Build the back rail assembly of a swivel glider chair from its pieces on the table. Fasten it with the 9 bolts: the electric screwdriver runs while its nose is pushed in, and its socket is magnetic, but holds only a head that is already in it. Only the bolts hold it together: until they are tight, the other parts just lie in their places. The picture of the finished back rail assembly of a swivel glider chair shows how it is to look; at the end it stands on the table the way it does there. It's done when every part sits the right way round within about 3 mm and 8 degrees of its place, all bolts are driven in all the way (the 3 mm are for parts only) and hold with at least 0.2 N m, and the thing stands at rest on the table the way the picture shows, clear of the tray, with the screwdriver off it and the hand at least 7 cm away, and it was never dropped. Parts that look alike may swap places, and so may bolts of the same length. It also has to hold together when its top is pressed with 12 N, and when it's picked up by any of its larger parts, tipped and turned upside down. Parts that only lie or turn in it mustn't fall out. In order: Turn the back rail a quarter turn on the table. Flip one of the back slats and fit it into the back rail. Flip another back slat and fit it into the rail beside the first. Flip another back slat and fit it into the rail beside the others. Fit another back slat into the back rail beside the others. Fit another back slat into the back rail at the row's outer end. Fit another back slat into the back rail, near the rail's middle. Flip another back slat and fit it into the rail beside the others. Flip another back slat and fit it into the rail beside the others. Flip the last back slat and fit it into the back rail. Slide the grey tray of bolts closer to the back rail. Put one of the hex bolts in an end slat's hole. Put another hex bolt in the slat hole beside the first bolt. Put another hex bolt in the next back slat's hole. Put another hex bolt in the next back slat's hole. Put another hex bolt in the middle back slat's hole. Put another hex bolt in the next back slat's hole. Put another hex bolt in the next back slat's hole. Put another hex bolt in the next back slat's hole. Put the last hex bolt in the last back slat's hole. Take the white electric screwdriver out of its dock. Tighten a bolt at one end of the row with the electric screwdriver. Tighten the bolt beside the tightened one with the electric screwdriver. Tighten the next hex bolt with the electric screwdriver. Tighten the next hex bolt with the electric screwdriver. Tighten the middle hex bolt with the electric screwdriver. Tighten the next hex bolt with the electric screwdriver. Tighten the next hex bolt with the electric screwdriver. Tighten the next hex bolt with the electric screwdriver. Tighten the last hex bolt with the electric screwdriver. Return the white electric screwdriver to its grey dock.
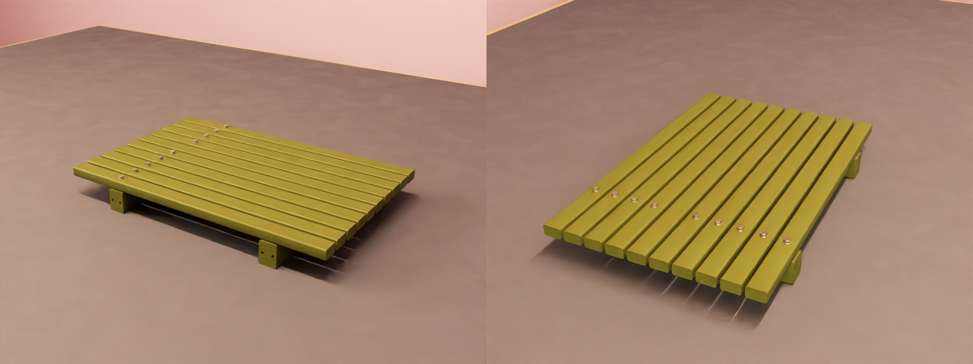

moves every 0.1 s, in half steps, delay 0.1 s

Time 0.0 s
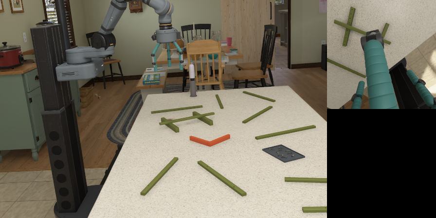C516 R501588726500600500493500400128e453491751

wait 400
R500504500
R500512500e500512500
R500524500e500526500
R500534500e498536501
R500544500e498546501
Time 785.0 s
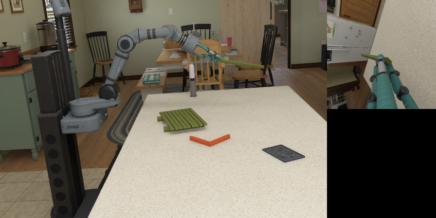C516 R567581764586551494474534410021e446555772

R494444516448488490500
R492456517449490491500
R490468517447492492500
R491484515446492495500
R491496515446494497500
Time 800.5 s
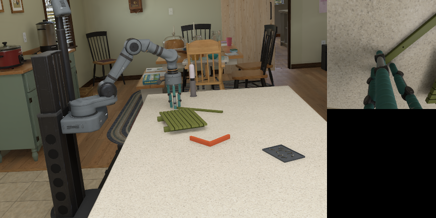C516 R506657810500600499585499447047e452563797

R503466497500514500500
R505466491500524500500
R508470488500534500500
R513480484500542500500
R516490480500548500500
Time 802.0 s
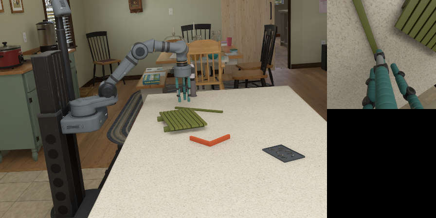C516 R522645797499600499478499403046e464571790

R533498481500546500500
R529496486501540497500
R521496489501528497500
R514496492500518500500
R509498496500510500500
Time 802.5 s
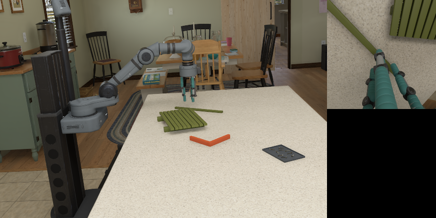C516 R529645793499600499447499415046e471578787

hold
hold
hold
hold
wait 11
R500502500500500500494
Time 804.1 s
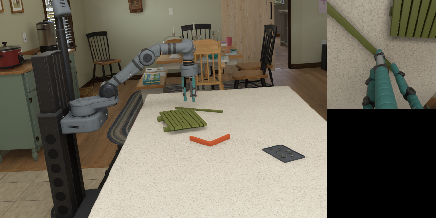C516 R529645793500600500446499416046e471578787

R504508498
R507516497
R511526495
R511534495
R509538496e505518507
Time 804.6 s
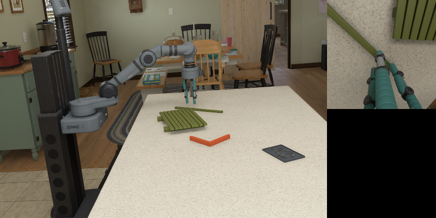C516 R531650792499600499446499416040e473581786

R507536497
R506528499
R504520498
R502512499
R500506500
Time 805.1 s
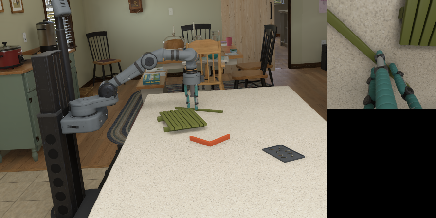C516 R532657792499600500446499416040e474584787

hold
R500500500
hold
R500500500500500500460
hold
hold
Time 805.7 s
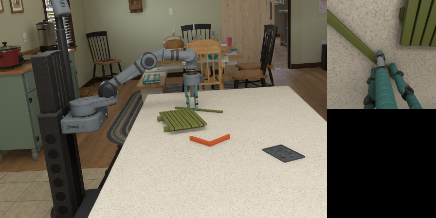C516 R532657792499600500446499416035e474584788

hold
hold
hold
hold
hold
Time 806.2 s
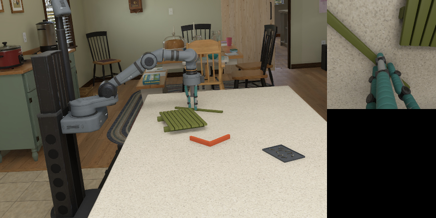C516 R532657792499600500446499416027e474584788

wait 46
R500496500
R498486501
R497472499
R495454498500496500500
R492444491500492500500
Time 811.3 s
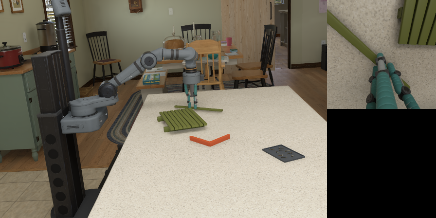C516 R532653792500600500446499416027e473582787

R488446481500482500500
R485458469501472502500
R482476458501460502500
R481490450500452500500
R481496445500448500500
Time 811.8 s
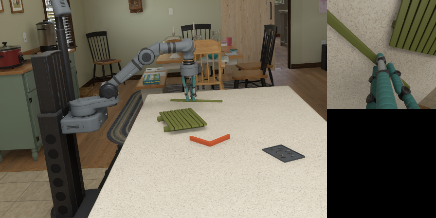C516 R528642784500600500471500404027e469574780

R482498442498446501500
R484498442498446501500
R485498443500446500500
R483498444501446502500
R482498442501446502500
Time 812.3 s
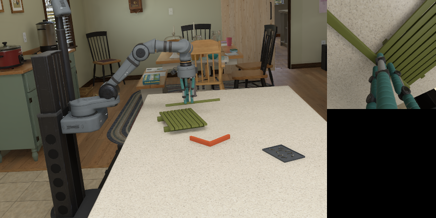C516 R524641768500600500522500402027e464568771

R478496444500446500500
R472496445500446500500
R468498444498446501500
R462500442498446501500
R455500445500448500500e465478478
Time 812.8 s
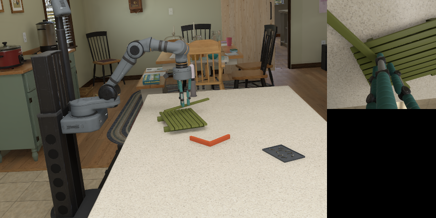C516 R516641753500600500567500426027e457562762

R451498447500448500500
R452498449498446501500
R451498447499446503500
R451496445501446502500
R451496447500446500500
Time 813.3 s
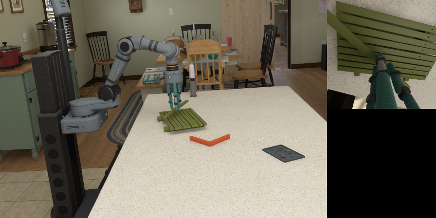C516 R503641738500600500595500469027e447556755

R452498449498446501500
R454502452499450503500
R461508460501460502500
R471512469500470500500
R483514481500482500500
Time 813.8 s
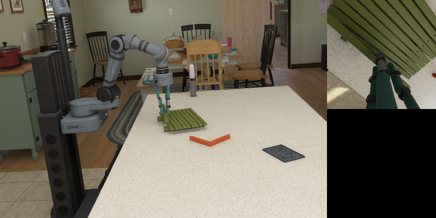C516 R491642725500600500599500513027e439553749

R492512492501490502500
R497506497
R497502499498500501500
hold
hold
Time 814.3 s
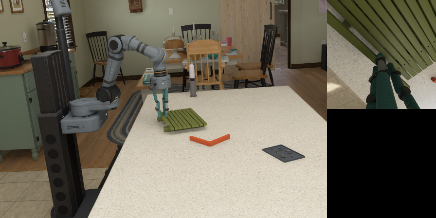C516 R490644723500600500598500520027e439553748

hold
hold
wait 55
R500504500499500498500
R501510502495500498500
R501516502492498497500
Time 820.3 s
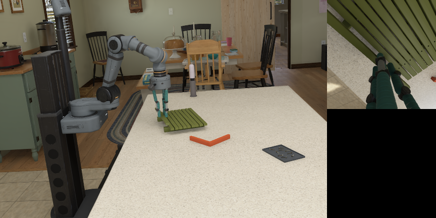C516 R490645723501600498598500519027e438553749

R501520502490498498500
R502518499490500498500
R502510499
hold
R499502498
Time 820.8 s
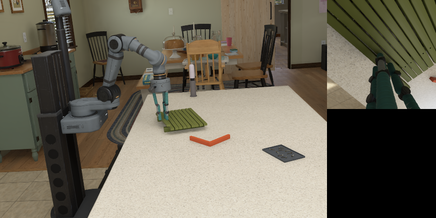C516 R490648723502600492598499520027e438553752

hold
R499502498
R499502498
hold
R501502497
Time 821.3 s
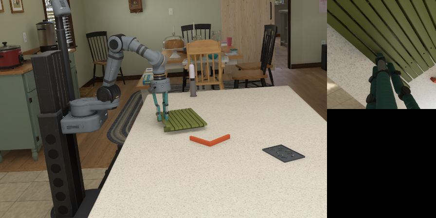C516 R490649723502600493598499520027e438553751

R501502497
hold
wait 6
R501502497497498499514
R501502497497498499508
R499500498
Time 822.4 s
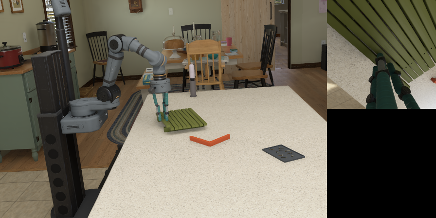C516 R490649723502600493598499521032e439553751

hold
hold
hold
hold
hold
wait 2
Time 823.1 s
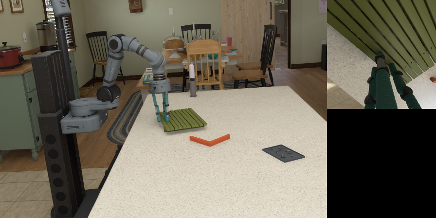C516 R490649723503600492598499521036e438553751

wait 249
R500496500500500500505
R500484500
R501470497
R499462498
R500460500
R501466502
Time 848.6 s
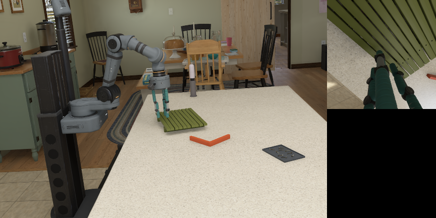C516 R490642723503600492598499521040e436552752

R500476500498500501500
hold
hold
hold
hold
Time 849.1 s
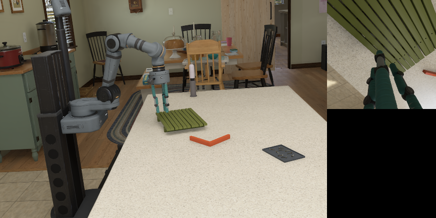C516 R490638723503600491598499521041e435552752

hold
B500495500
B500485500
B500475500
B500465500
B500456500
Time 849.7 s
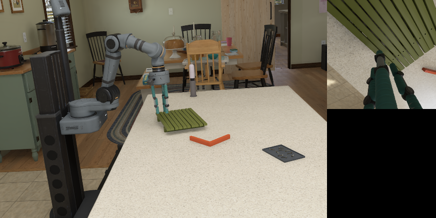C516 R489638715503600491598499521040e434552742

B500448500
B501443500
B501438501
B499435501
B499433500
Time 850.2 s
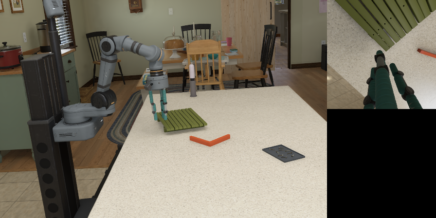C516 R488638685502600491598499521040e432552711

B501433500
B501434500
B499438500
B499443500
B501449501
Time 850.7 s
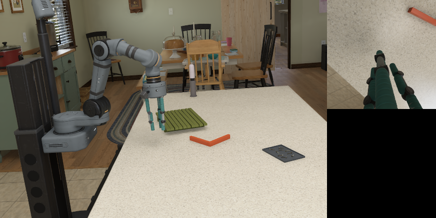C516 R484638649503600491598499521040e429552676

B501456501
B499465500
B499475500
B501485500
hold
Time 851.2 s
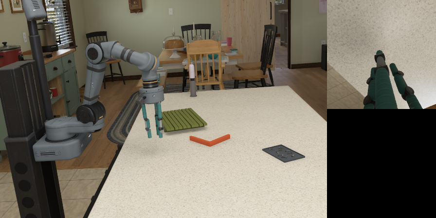C516 R483638629503600492598499521040e428552658

hold
hold
hold
hold
hold
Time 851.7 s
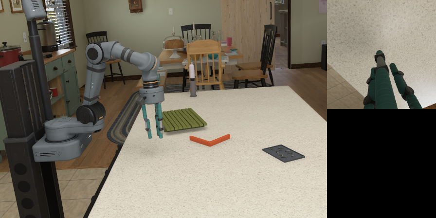C516 R483638629503600491598499521040e428552658

hold
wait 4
R500500500500500500466
R504500500499504498500
R510502498500510496500
R521504498501520493500
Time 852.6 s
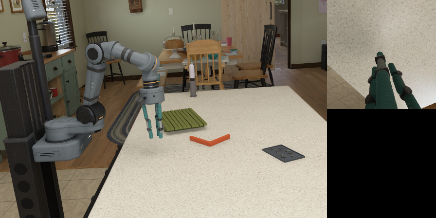C516 R484638629504600491598498518024e429552658

R533504497503530488500
R544504496504538483500
R552502495504546479500
R556504494508550477500
R557504495510552476500
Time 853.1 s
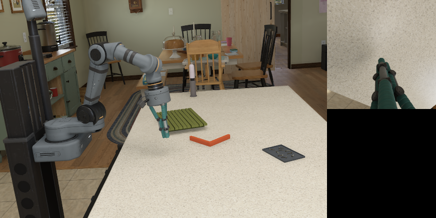C516 R497639628516598492596483480003e433553658

R556506494510552476500
R557504495511550476500
R557504495514548477500
R555504492516548476500
R555506492518550477500
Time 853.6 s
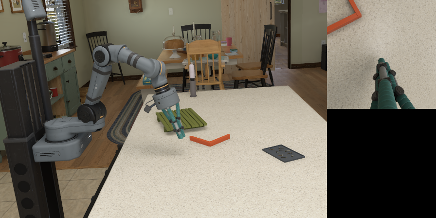C516 R512641626533594492571470436003e437555658

R556506494518548477500
R557506495520548476500
R557504495522546475500
R556502494525546476500
R558502493525546476500
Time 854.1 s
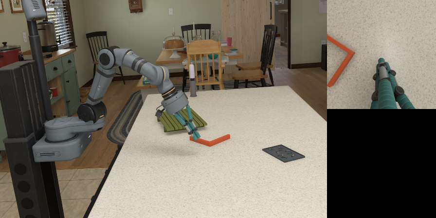C516 R527643625548587493528477407003e442559656

R559504495527544476500
R560504498529542477500
R561504496529542477500
R565504494531542476500
R567504493534540477500
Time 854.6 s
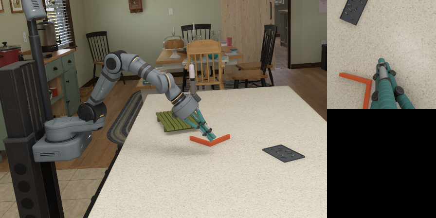C516 R544644624562578493485502401003e449564654

R569502494534538477500
R571502494536538476500
R570502496536536476500
R569502494538534477500
R570500496540534476500
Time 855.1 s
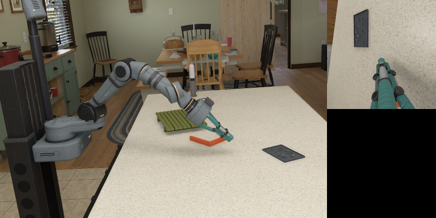C516 R562646622574567493457540419003e459574651

R570500496540534476500
R569500499540532476500
R568500497542530476500
R570500496544528475500
R572502495544526475500
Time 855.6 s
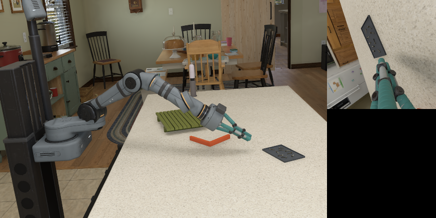C516 R580647621584553493450575457003e468587649

R571502494544524477500
R565500494543522478500
R557500495537518480500
R543498499528514484500
R530498498519510490500
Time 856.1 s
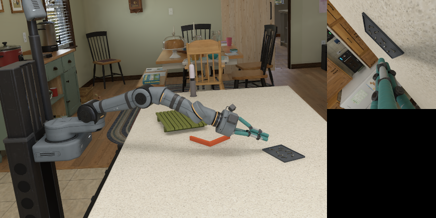C516 R596647620591540493459591497003e475602645

R517498499512504493500
hold
hold
hold
hold
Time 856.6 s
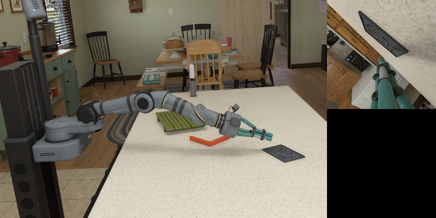C516 R598647620592538494462593502003e476605644

hold
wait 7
R500506500
R500516500
R499526498
R498532501
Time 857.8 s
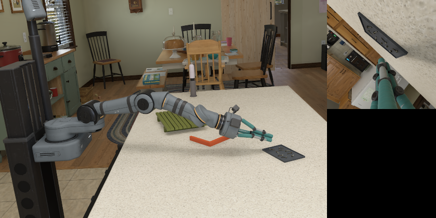C516 R598650619592538494462593502003e476608644

R499532498
R499530498
R499520498
R500510500
R502504504
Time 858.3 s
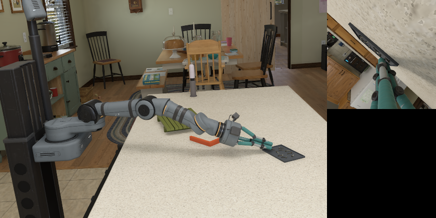C516 R598657619592538494462593502003e477613645

hold
R500500500
hold
hold
R500502500
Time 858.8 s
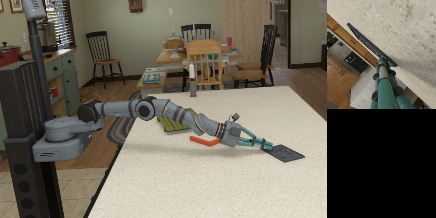C516 R598657619592538494462593502003e477614645

R500506500
R500508500
R500510500
R500510500
R500500500
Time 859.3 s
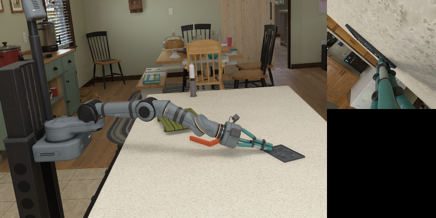C516 R598658619593537494463593502003e477615645

hold
hold
hold
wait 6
R499504498
R499510498
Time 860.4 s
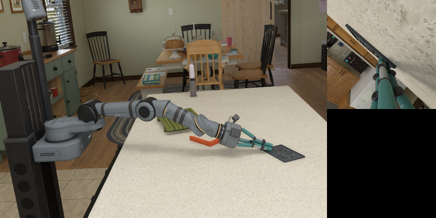C516 R598658619592538494462593502003e477615645

R499516498
R499520498
R499522498
R497526499
R494528501500500504500
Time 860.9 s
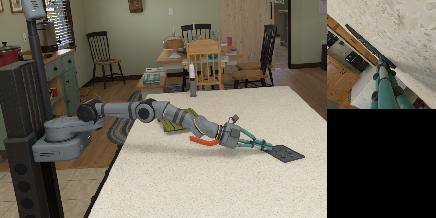C516 R598658619593536494464593502003e476617645

R487528499499498509500
R472530501499494513500
R454532500500490520500
R435532501499486524500
R422536501500484526500
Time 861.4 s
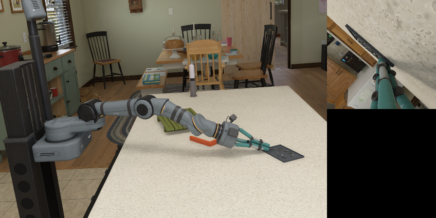C516 R592658620591542499458591499003e474607644

R406540499500482530500
R393540500499478538500
R390540497497476538500
R389540495497476538500
R388540493495476539500
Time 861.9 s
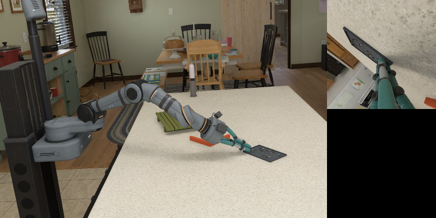C516 R571658620578561514441579486003e465588637

R388542491492476538500
R387540489492476538500
R385540486490476539500
R386538483488476538500
R388536482487476536500
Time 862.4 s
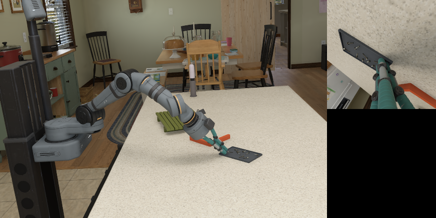C516 R546658619556580522427560467003e458578632

R389534480486474534500
R388534476485474532500
R387532474488474527500
R386530472490474522500
R386528468493474518500
